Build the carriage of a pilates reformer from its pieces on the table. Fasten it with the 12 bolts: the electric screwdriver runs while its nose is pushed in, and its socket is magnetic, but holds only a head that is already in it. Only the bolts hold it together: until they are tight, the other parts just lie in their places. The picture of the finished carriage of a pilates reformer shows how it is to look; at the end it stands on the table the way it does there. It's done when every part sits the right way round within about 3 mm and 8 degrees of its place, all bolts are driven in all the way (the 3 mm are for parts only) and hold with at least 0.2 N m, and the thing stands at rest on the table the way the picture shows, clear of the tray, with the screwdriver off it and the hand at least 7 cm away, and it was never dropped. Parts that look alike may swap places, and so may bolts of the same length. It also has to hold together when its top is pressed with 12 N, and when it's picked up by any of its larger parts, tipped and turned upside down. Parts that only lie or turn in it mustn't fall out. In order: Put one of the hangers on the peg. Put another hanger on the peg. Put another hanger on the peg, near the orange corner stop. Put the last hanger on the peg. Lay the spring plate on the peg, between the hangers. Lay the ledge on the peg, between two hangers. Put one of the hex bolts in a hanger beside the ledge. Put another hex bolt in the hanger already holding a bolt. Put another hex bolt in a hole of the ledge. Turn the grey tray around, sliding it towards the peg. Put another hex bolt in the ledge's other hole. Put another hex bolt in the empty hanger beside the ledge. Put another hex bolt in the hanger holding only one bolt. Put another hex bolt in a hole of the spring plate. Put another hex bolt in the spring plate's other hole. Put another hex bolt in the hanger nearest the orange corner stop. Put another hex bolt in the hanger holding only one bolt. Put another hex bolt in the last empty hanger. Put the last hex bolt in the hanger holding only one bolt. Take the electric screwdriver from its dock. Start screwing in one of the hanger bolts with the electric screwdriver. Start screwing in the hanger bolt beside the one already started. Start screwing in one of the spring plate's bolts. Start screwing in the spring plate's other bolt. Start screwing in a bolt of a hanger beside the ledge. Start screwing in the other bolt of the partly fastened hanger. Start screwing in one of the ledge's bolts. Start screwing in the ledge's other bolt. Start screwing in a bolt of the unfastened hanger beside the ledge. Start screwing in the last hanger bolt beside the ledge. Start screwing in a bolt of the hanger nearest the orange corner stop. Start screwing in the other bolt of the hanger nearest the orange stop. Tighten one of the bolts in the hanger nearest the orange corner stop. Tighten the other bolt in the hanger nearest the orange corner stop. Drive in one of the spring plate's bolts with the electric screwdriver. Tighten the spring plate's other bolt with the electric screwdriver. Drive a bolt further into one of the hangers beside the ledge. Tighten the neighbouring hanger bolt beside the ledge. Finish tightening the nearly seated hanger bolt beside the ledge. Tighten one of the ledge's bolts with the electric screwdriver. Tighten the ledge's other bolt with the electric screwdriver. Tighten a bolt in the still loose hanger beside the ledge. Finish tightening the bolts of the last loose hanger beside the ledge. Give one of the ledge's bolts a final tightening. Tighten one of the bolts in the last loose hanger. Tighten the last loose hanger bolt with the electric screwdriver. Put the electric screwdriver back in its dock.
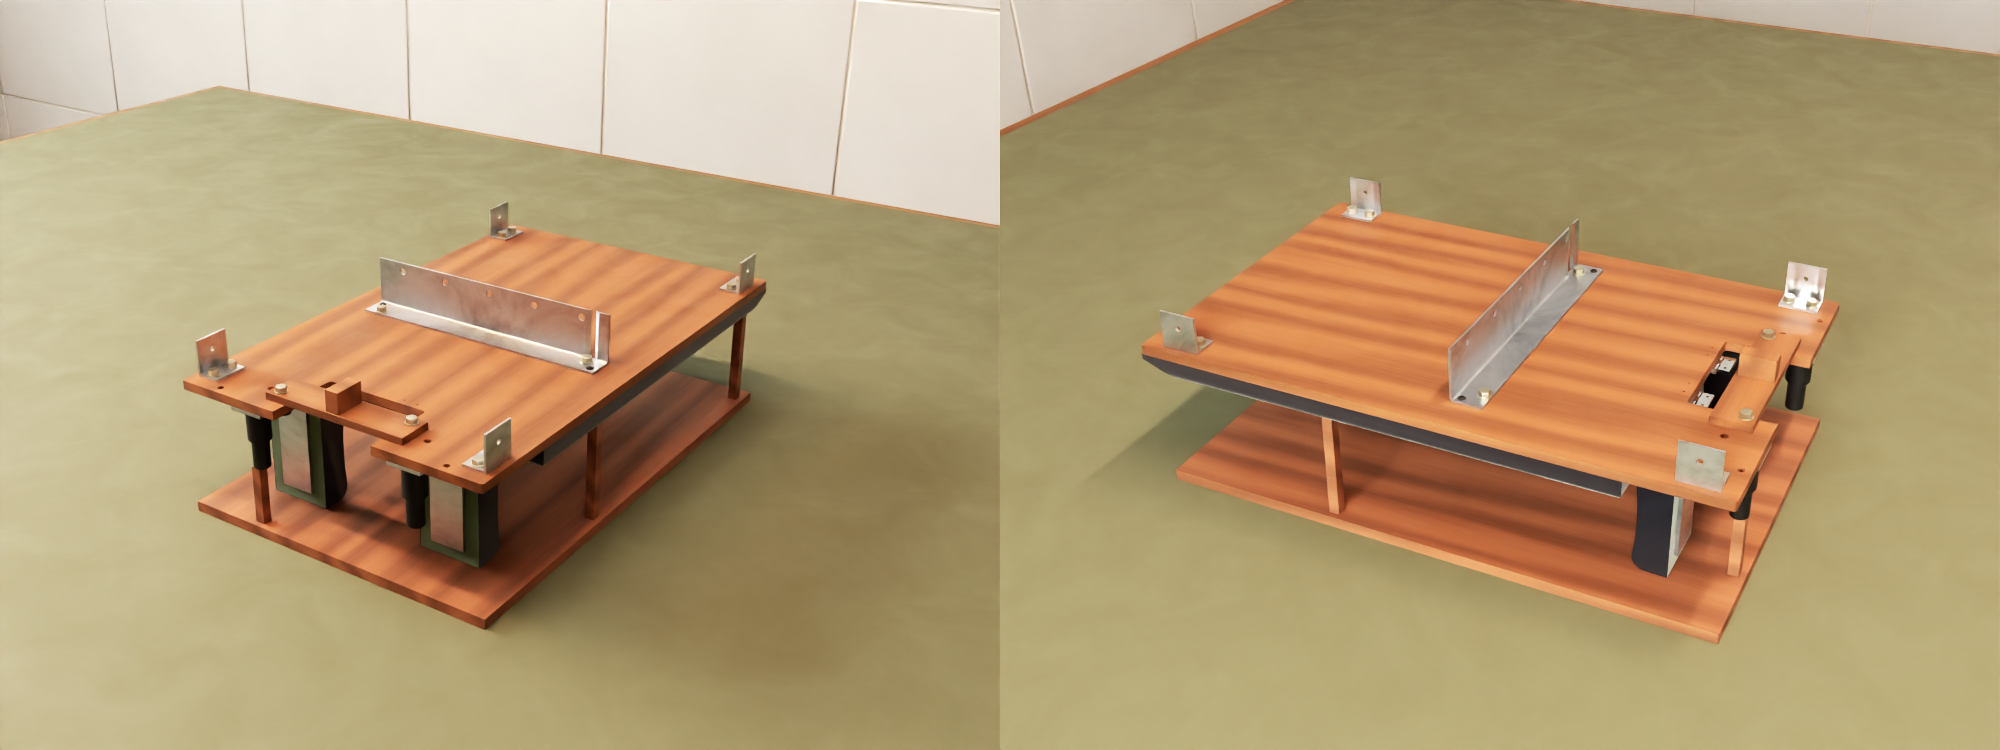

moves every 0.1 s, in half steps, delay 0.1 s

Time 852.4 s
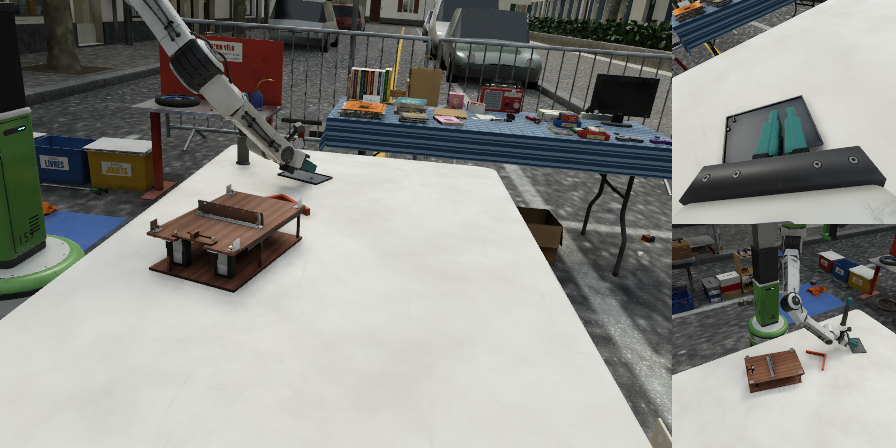C521 R490615668557547568577500436010e424533574

R500508500
R500510500
R502510500
R502510500
R502508500
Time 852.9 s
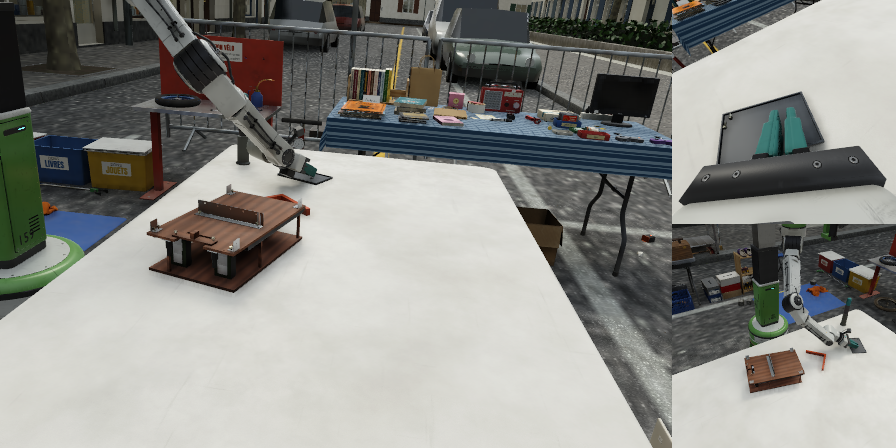C521 R490617668557547568577500436010e425533576

R500506502
R498504502
R498504500
R500504498
R500504498
